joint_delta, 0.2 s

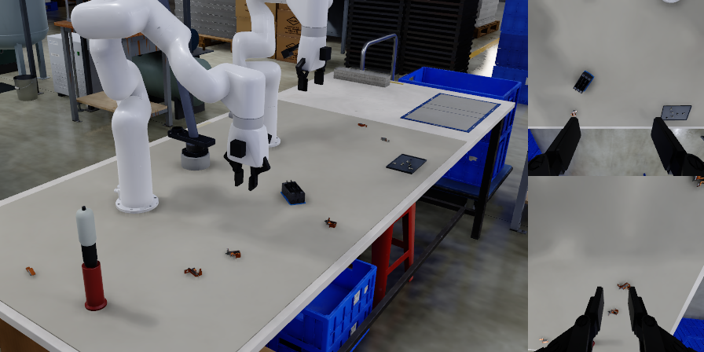R joints 38 -14 -32 137 -7 57 -84, 439 -291 178, -5 1 -100, 99 9 -4, 33. L joints 44 -24 -10 124 -4 80 -144, 365 141 325, 0 0 -100, 0 100 0, 89. Camera 1234 -1352 788, -52 75 -41, 82 58 2

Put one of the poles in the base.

R470572477510540426596500
